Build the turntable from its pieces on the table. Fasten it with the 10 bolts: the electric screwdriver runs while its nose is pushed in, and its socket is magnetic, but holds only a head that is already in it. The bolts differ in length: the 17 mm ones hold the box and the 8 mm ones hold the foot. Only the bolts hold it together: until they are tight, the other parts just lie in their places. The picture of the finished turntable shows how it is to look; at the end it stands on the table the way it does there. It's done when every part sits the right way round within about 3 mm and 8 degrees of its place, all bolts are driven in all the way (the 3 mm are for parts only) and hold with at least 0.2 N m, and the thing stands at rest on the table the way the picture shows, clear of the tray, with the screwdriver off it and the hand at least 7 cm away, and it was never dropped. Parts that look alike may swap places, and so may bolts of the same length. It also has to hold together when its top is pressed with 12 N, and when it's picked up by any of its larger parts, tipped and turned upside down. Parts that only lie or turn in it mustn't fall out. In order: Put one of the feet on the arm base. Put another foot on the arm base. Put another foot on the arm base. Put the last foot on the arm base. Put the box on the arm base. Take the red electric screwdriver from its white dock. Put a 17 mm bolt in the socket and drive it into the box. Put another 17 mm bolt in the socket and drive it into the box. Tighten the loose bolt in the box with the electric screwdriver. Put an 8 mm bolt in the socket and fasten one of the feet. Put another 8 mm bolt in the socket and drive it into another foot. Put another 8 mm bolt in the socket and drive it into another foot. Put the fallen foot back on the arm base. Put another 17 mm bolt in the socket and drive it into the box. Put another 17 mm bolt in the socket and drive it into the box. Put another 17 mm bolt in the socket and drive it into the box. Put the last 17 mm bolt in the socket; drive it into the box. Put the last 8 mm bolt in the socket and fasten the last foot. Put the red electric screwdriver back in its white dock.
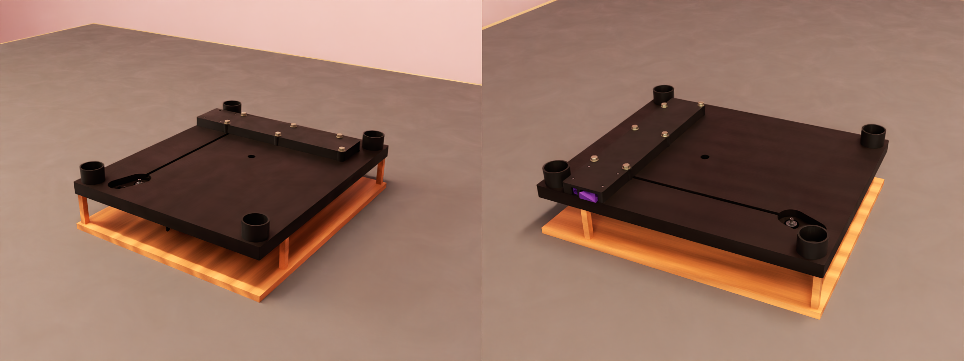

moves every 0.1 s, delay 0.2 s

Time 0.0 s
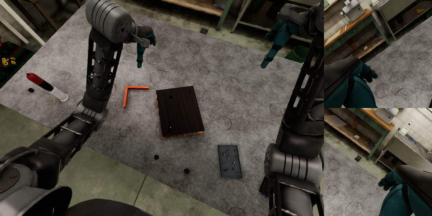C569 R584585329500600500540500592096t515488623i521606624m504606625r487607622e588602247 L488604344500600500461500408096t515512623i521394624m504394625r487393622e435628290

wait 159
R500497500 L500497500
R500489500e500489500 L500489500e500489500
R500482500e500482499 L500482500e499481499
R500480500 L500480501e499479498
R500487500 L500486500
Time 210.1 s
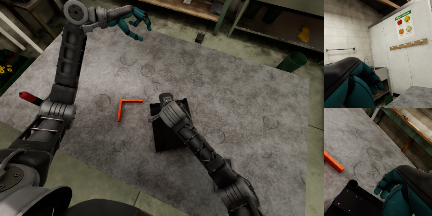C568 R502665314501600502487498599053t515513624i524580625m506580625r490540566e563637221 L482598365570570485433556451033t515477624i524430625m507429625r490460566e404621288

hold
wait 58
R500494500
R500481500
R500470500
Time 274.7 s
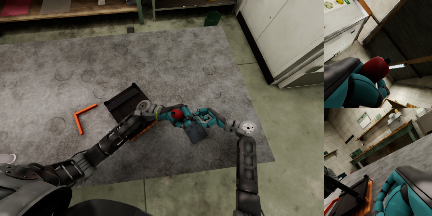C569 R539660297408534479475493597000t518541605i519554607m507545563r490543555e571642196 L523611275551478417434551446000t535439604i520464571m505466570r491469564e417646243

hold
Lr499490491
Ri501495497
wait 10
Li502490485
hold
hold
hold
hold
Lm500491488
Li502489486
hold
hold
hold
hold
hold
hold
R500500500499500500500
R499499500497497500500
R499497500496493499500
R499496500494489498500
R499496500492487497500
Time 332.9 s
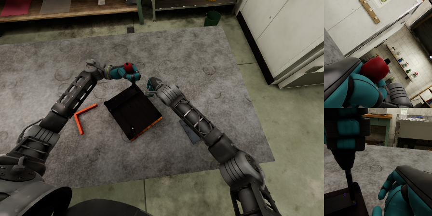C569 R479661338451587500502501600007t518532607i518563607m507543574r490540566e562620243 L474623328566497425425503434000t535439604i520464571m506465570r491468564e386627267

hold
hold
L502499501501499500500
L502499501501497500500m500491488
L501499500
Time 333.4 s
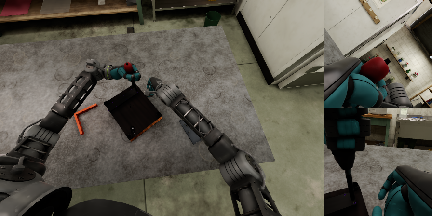C569 R479661338451587500502501600007t518532607i518563607m507543574r490540566e562620243 L474623328566497425425503434000t535439604i520464571m506465570r491468564e386627267

R499500500
L500500501
hold
L501501500i502490486
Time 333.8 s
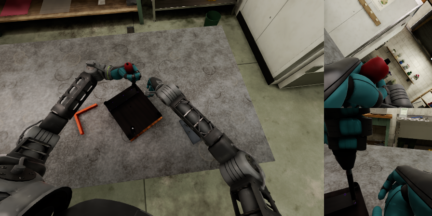C569 R479661338451587500502501600007t518532607i518563607m507543574r490540566e562620243 L475623329568497427427504432000t535439604i520464571m506465570r491468564e386627266

L501501500
L500501500
L499501500
L499502500
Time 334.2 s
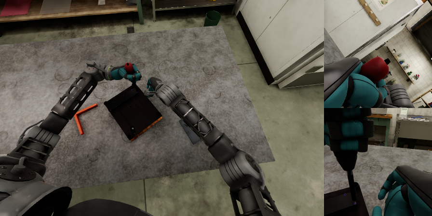C569 R479661338451587500502501600007t518532607i518563607m507543574r490540566e562620243 L475623329568497427427504432000t535439604i520464571m506465570r491468564e387627266

L499503501
L499502500
hold
L499500500
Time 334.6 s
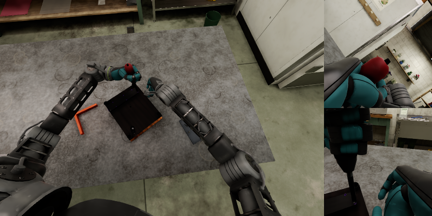C569 R479661338451587500502501600007t518532607i518563607m507543574r490540566e562620243 L475625329568496427427504432000t535439604i520464571m506465570r491468564e387627266

L500501500
L500502500
hold
L500501500
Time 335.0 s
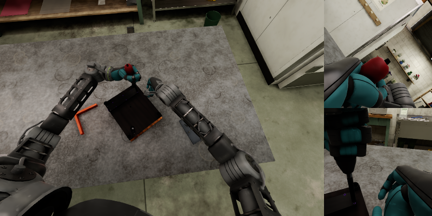C569 R479661338451587500502501600007t518532607i518563607m507543574r490540566e562620243 L475625329568497427427504432000t535439604i520464571m506465570r491468564e387628266

L500501500
hold
L500499500
hold
R499500500
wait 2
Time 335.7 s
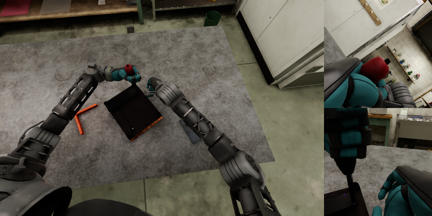C569 R479661338451587500502501600007t518532607i518563607m507543574r490540566e562620243 L475626328568497427427504432000t535439604i520464571m506465570r491468564e387628266

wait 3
Lm500491487
L500500500
L501501501
Lr499490492
L503501500
L503501499
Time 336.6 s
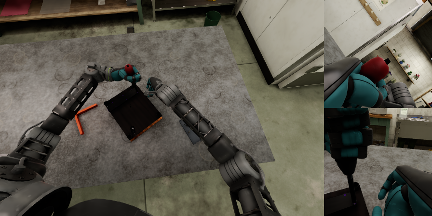C569 R479661338451587500502501600007t518532607i518563607m507543574r490540566e562620243 L475626329568497427427504432000t535439604i520464571m505465570r491468564e387628266

L501500497
L499500496
L497499498
L496500501r499490491
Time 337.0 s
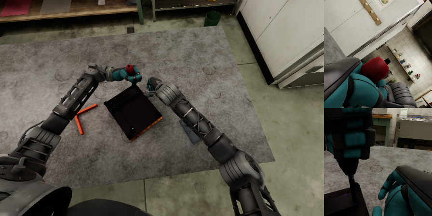C569 R479661338451587501502501600007t518532607i518563607m507543574r490540566e562620243 L476626328568498427427503432000t535439604i520464571m505465570r491468564e387628266

L497500504
L500499504
L503499503
L504499500
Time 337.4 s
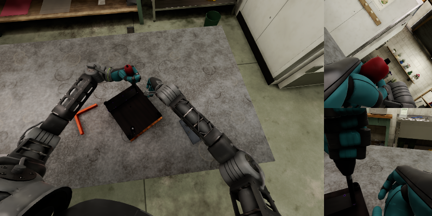C569 R479661338451587500502501600007t518532607i518563607m507543574r490540566e562620243 L474626328568497427427504432000t535439604i520464571m505465570r491468564e387628265

L503499498
L500500497i501489485
L498500498
L498500499
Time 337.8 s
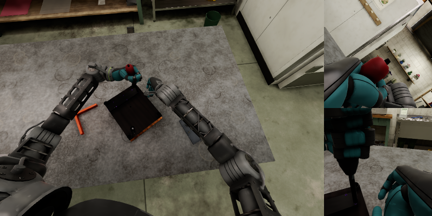C569 R479661338451587500502501600007t518532607i518563607m507543574r490540566e562620243 L476626328568497427427504432000t535439604i520464571m505465570r491468564e387628266

L498500501
L499500502
hold
L501500501r500490491
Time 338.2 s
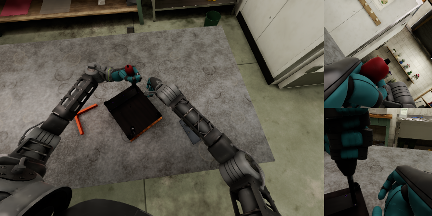C569 R479661338451587500502501600007t518532607i518563607m507543574r490540566e562620243 L475626328568497427427504432000t535439604i519464571m505465570r491468564e387628265

hold
L500499500
hold
hold
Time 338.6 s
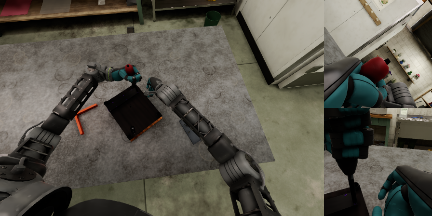C569 R479661338451587501502501600007t518532607i518563607m507543574r490540566e562620243 L475626328568497427427504432000t535439604i519464571m505465570r491468564e387628266

hold
hold
Lr499490491e532525488
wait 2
L499500500i502490486
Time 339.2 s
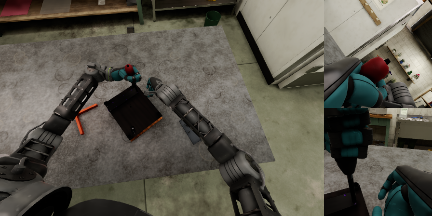C569 R478661338450587501502501600007t518532607i518563607m507543574r490540566e562620243 L474625329568497427427504432000t535439604i519464571m505465570r491468564e392632264

hold
L500501500500500500500
L501502500499500500500
L500502500499500500500m500491488
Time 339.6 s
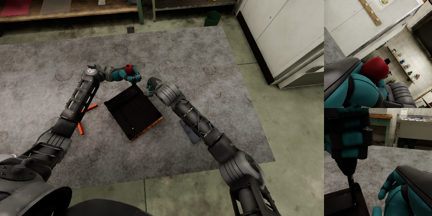C569 R479661338451587501502501600007t518532607i518563607m507543574r490540566e562620243 L475625328568497427427504432000t535439604i520464571m505465570r491468564e395634262

L500504500
L500504500499500499500
L500504499
hold
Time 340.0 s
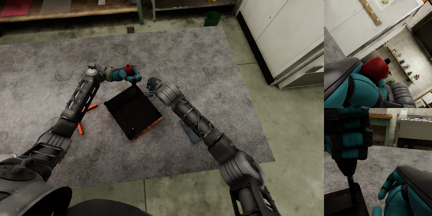C569 R479661338451587501502500600007t518532607i518563607m507543574r490540566e562620243 L475626329568496427427503432000t535439604i520464571m505465570r491468564e395634262

hold
L501503499
hold
hold
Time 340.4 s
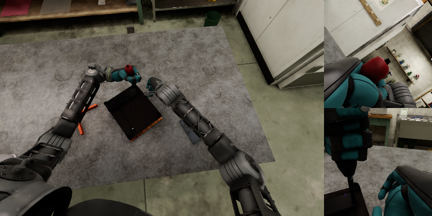C569 R479661338451587501502501600007t518532607i518563607m507543574r490540566e562620243 L475626328568496427427504432000t535439604i520464571m505465570r491468564e395634262

L500503500
hold
L500504500
hold
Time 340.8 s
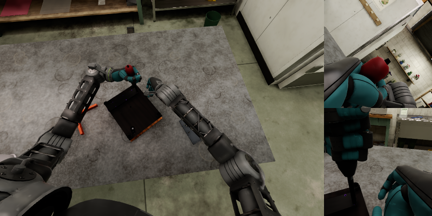C569 R479661338451587501502501600007t518532607i518563607m507543574r490540566e562620243 L475626329568496427427504432000t535439604i520464571m505465570r491468564e396634262

hold
L500504499
hold
L500503499
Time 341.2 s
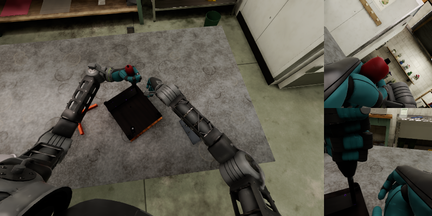C569 R479661338451587501502501600007t518532607i518563607m507543574r490540566e562620243 L475626329568496427427504432000t535439604i520464571m505465570r491468564e396634262

hold
hold
hold
hold
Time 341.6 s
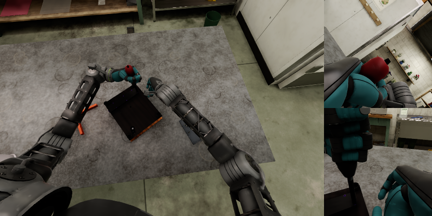C569 R479661338451587501502501600007t518532607i518563607m507543574r490540566e562620243 L475627328568496427427504432000t535439604i520464571m505465570r491468564e396634262

hold
L500503500
hold
L500504500
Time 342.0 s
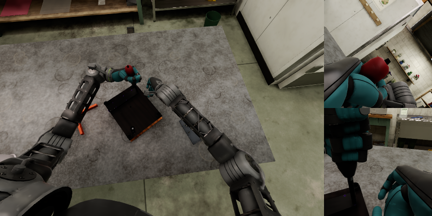C569 R479661338451587501502501600007t518532607i518563607m507543574r490540566e562620243 L475627328568496427427504432000t535439604i520464571m505465570r491468564e396634262

hold
hold
hold
hold
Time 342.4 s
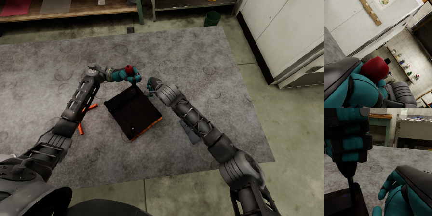C569 R479661338451587501502501600007t518532607i518563607m507543574r490540566e562620243 L475627329568496427427504432000t535439604i520464571m505465570r491468564e396634262

Lr498490490
hold
hold
hold
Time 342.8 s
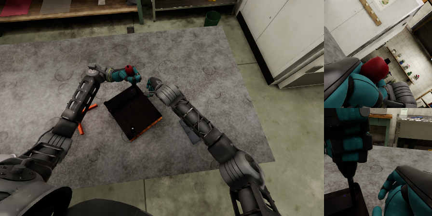C569 R479661338451587501502501600007t518532607i518563607m507543574r490540566e562620243 L475627329568496427427504432000t535439604i520464571m505465570r491468564e396635262

Lr499490491
L501502500
L501500500500498500500
L501497500501496501500
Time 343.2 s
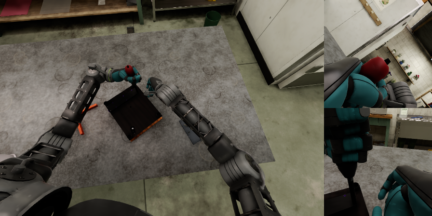C569 R479661338451587501502501600007t518532607i518563607m507543574r490540566e562620243 L475627329568496427427504432000t535439604i520464571m505465570r490469564e396635262

L501493500
L500489500501498500500m501492487r500490491
L500491501
hold
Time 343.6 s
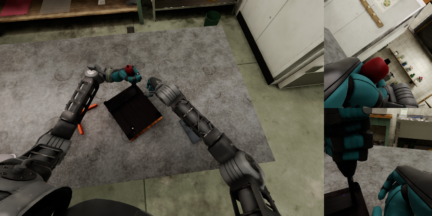C569 R479661338451587500502501600007t518532607i518563607m507543574r490540566e562620243 L475626329571497429429503429000t535439604i520464571m505465570r490468564e395635261

hold
hold
hold
hold
